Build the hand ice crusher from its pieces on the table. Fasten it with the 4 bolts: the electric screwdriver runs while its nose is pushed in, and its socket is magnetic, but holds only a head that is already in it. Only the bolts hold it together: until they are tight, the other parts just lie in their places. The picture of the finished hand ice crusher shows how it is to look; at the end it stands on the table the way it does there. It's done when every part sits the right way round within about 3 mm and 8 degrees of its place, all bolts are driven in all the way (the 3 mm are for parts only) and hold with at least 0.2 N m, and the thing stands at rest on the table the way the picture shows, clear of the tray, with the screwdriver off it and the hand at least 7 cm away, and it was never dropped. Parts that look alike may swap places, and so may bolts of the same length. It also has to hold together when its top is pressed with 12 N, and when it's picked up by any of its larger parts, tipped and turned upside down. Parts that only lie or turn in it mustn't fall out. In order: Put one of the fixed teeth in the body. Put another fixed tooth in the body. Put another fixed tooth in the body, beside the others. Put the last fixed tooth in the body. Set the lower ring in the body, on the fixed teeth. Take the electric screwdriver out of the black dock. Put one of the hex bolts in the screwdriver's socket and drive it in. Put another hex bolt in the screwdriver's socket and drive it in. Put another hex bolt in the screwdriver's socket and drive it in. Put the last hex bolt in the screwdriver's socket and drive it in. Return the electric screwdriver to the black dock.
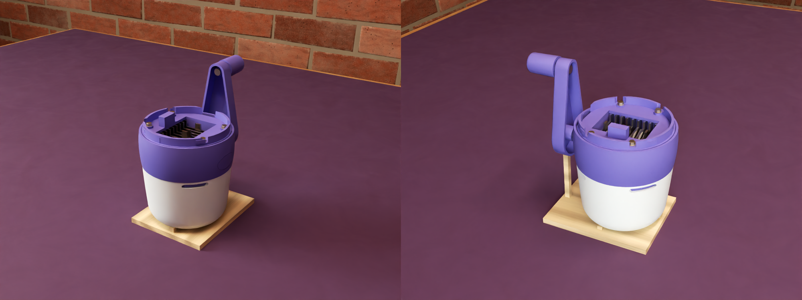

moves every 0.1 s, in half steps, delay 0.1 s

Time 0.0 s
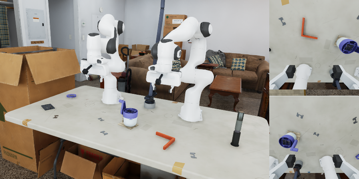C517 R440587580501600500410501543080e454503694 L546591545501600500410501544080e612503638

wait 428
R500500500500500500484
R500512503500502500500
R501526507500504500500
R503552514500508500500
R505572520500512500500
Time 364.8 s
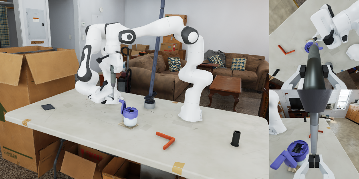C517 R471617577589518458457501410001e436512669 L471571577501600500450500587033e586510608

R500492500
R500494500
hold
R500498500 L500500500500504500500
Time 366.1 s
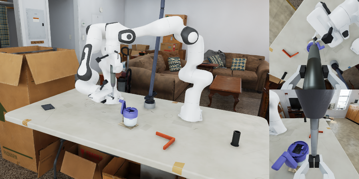C517 R471616577589518458457501410001e437511669 L470571577501600500464500593033e586510607

hold
hold
hold
hold
hold
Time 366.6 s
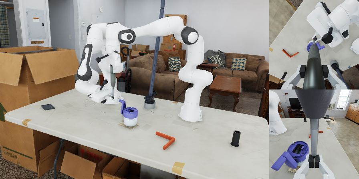C517 R471616577589518458457501410001e438511669 L470571577501600500464500593033e586510607

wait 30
R500500500500500500514
hold
hold
hold
L504494499
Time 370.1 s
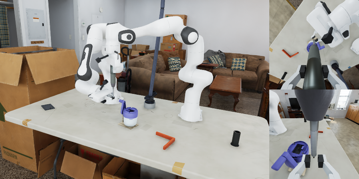C517 R471616577589518458457501410015e438511669 L470571577501600500464500593033e586510607

L516490493
L531490489
L548504489
L564520494
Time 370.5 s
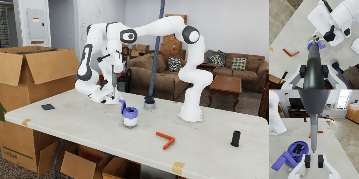C517 R471616577589518458457501410015e438511669 L475570575501600500464500593033e590508611

L575534496
R503500506500500503490 L579540501499500501500
R511498517501498504500 L575542502
R521496533503494509500 L564542502
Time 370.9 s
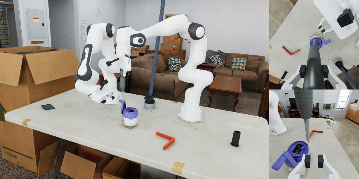C517 R471616578589519458457500410015e439510670 L490578575500600500464500593033e601504621

R533496554506490514500 L545542500
R543494567505488517500 L525540500
R549498567505488517500 L511534500
R549506556506490514500 L504524501
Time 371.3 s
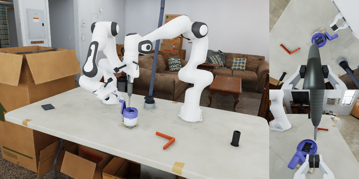C517 R479615589589529465464500407001e450505680 L499587575500600500464500593033e603503624

R545516532504492510500 L501510501
R541524513
R533526499 L500498500
R523520495
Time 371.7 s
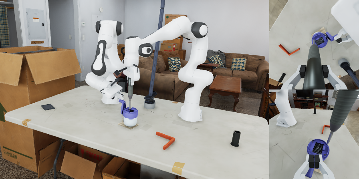C517 R488619595589535470468500405001e452505680 L499590575500600500464500593033e603503624

hold
R501502499
hold
R500500500
